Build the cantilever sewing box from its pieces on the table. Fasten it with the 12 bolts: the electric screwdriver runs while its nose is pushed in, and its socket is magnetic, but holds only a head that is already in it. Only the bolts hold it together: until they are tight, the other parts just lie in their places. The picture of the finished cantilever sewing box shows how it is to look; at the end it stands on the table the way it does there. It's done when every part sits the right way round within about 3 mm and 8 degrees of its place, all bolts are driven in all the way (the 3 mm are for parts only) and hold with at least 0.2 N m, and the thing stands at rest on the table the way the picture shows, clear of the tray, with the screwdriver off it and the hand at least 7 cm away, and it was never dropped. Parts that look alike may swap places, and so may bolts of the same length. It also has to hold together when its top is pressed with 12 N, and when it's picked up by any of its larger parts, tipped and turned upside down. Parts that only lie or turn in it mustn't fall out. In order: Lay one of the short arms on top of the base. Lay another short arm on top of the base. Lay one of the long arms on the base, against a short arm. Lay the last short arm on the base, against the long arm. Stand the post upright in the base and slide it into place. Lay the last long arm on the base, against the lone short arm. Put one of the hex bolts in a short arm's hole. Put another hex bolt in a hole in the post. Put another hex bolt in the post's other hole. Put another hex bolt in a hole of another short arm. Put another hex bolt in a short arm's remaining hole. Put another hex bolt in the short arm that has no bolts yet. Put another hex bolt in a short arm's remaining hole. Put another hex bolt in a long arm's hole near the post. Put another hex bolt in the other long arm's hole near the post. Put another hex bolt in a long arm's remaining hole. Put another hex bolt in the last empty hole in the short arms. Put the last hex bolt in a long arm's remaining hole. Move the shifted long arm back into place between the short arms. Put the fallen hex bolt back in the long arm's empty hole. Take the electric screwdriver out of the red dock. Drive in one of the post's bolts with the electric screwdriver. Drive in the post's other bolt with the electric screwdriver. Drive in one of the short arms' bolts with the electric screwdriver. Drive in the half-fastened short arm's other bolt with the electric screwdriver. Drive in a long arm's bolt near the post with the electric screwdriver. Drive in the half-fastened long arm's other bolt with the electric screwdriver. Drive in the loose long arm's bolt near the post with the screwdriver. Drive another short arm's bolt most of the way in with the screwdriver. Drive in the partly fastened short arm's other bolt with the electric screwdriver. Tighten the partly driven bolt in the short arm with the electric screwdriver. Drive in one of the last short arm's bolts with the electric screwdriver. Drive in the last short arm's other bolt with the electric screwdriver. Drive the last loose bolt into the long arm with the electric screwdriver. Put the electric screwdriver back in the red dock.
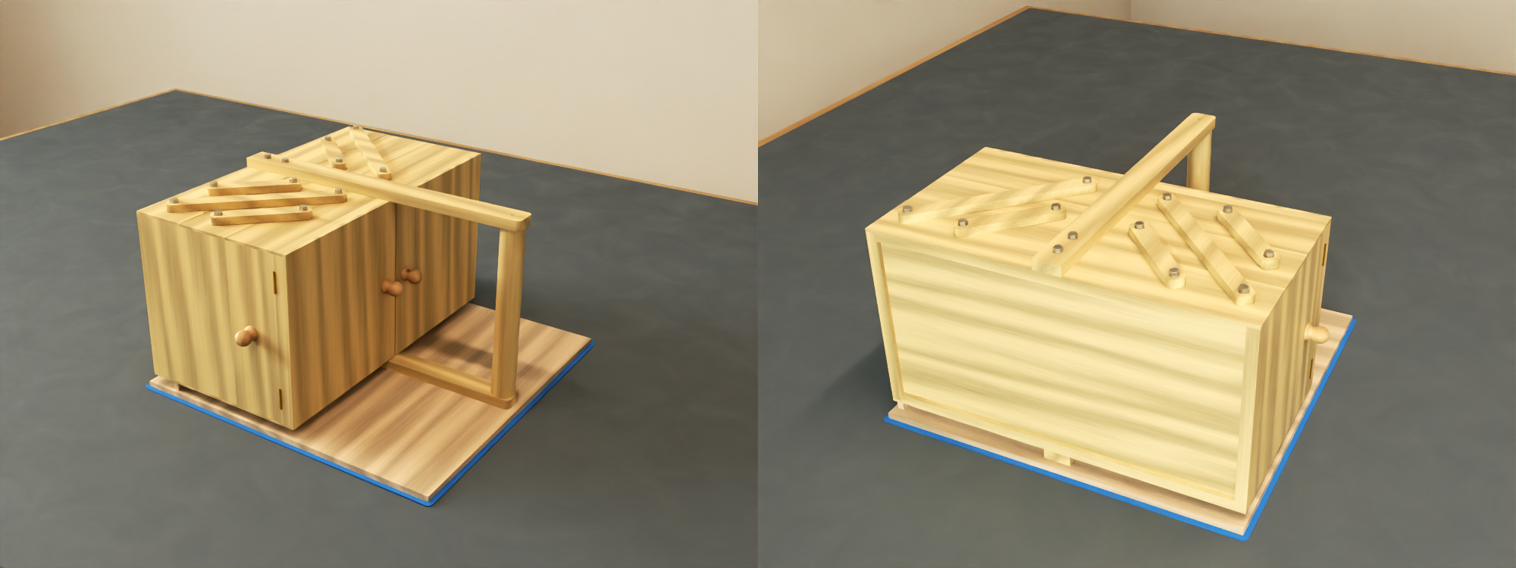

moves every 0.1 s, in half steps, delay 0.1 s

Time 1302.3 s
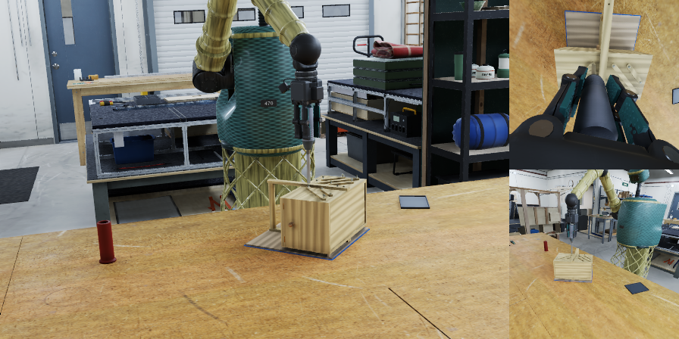C513 R536573685500600500571500571032e487449772

hold
R500498500
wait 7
R500500502
hold
R500502500
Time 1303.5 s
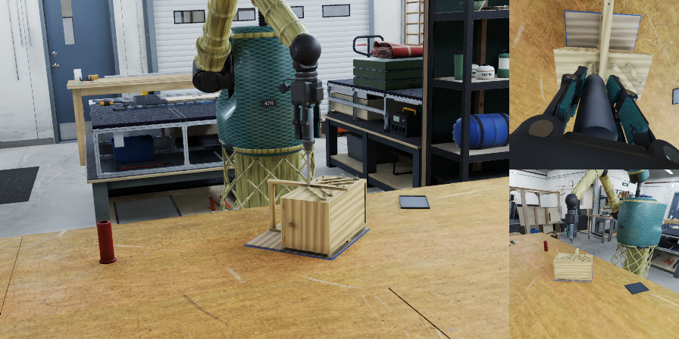C513 R536574685500600500571500571032e487449772

hold
hold
hold
hold
